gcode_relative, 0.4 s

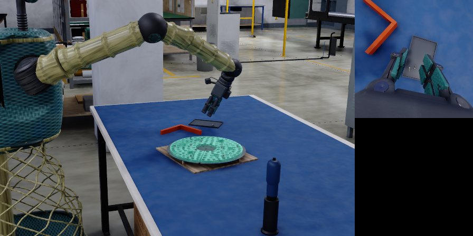R 845 -229 81, -34 30 -89, 66 75 0, 40. Base. Camera -29 -2162 646, 33 90 -27, 94 -35 0

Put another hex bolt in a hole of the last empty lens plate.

G91 G1 X4.8 Y12.7 Z-26.4 A0.4 B0.9 C2.6 S41.2
